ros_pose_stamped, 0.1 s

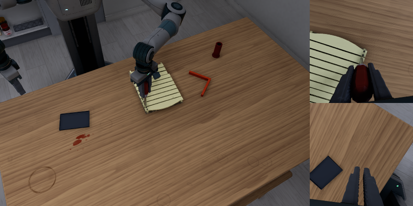R 484 -399 217, 0 0 -100, -94 -35 0, 10. L 691 115 148, 2 1 -100, 35 -94 0, 32. Base. Camera 1363 -197 1133, -50 27 -82, 46 89 2
right_pose: {position: {x: 0.4841, y: -0.3994, z: 0.2171}, orientation: {x: -0.821, y: 0.571, z: 0.002, w: 0.000}}
right_gripper: {position: 0.0095}
left_pose: {position: {x: 0.6911, y: 0.1152, z: 0.1481}, orientation: {x: -0.984, y: -0.178, z: -0.010, w: 0.003}}
left_gripper: {position: 0.0317}
base: {forward: 0.0000, left: 0.0000, turn_left: 0.000}

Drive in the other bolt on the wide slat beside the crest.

right_pose: {position: {x: 0.4842, y: -0.3994, z: 0.2171}, orientation: {x: -0.821, y: 0.571, z: 0.002, w: 0.000}}
right_gripper: {position: 0.0098}
left_pose: {position: {x: 0.6911, y: 0.1153, z: 0.1483}, orientation: {x: -0.984, y: -0.178, z: -0.010, w: 0.003}}
left_gripper: {position: 0.0000}
